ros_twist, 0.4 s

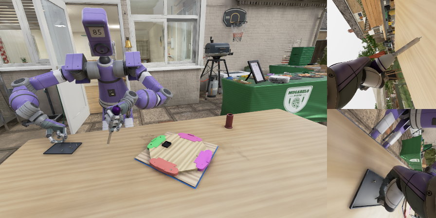R 453 -233 29, 63 29 -72, -68 66 -32, 0, tips 18 39 106, 19 49 107, 6 44 66, -10 42 59. L 677 105 192, 91 27 -32, -36 91 -23, 0, tips 35 -63 102, 20 -36 70, 6 -35 69, -9 -32 63. Base. Camera 1214 188 464, -92 17 -36, 19 98 -3

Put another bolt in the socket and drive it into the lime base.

right_twist: {linear: {x: 0.000, y: 0.000, z: 0.000}, angular: {x: 0.00, y: 0.00, z: 0.00}}
right_gripper: {position: 0.000}
right_thumb: {thumb_x: 0.000, thumb_y: 0.000, thumb_z: 0.000}
right_index: {index_x: 0.000, index_y: 0.000, index_z: 0.000}
right_middle: {middle_x: 0.000, middle_y: 0.000, middle_z: 0.000}
right_ring: {ring_x: 0.000, ring_y: 0.000, ring_z: 0.000}
left_twist: {linear: {x: 0.090, y: 0.192, z: 0.021}, angular: {x: 0.42, y: -0.16, z: 0.12}}
left_gripper: {position: 0.000}
left_thumb: {thumb_x: 0.000, thumb_y: 0.000, thumb_z: 0.000}
left_index: {index_x: 0.000, index_y: 0.000, index_z: 0.000}
left_middle: {middle_x: 0.000, middle_y: 0.000, middle_z: 0.000}
left_ring: {ring_x: 0.000, ring_y: 0.000, ring_z: 0.000}
cmd_vel: {linear: {x: 0.000, y: 0.000}, angular: {z: 0.000}}
